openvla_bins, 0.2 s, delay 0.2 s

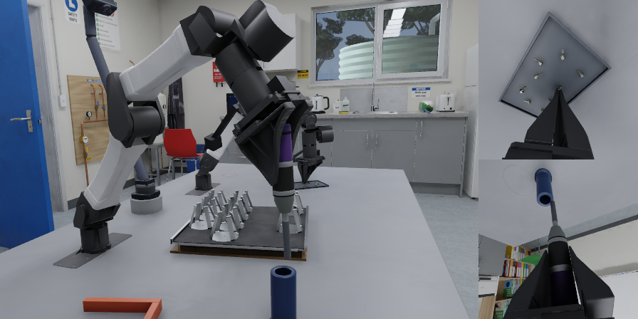R 56 24 532, 50 84 -20, 58 -16 80, 33. L 261 87 1429, 10 97 22, -65 -11 75, 1. Camera 344, -3 -99 -16

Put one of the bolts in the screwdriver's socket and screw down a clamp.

153 128 155 127 116 119 78 130 120 127 128 128 127 0
